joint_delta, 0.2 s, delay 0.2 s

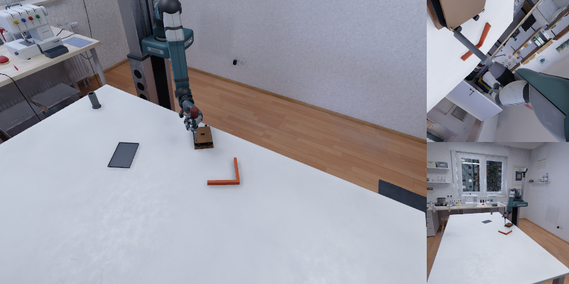R joints 46 62 96 -70 -87, 538 -539 168, 13 -99 0, 99 13 6, 0, tips 35 65 102, 20 40 64, 6 40 63. Torso joints 641. Base. Camera 942 -1101 780, -31 63 -71, 89 46 2

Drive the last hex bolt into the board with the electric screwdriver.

R499499497506502500t500501500i501509493m500506495 B500500500
